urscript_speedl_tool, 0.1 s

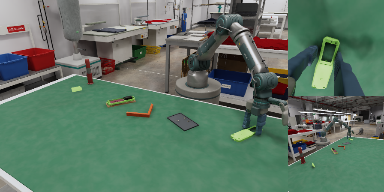R 524 574 791, 4 99 -10, 46 -11 -88, 52. Base. Camera 588, -1 43 90, 100 2 0

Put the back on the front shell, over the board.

speedl(in_tool([0.009, -0.010, 0.004, 0.00, 0.00, 0.00]), a=5)
rq_move(109)
set_base([0.000, 0.000, 0.00])
